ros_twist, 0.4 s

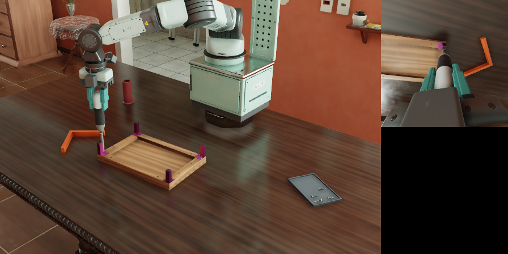R 533 -136 200, 1 -1 -100, 41 -91 2, 32. Camera 1365 983 815, -67 -58 -46, -65 76 0

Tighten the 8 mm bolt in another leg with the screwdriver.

twist: {linear: {x: 0.002, y: 0.000, z: -0.002}, angular: {x: 0.00, y: 0.00, z: 0.00}}
gripper: {position: 0.000}
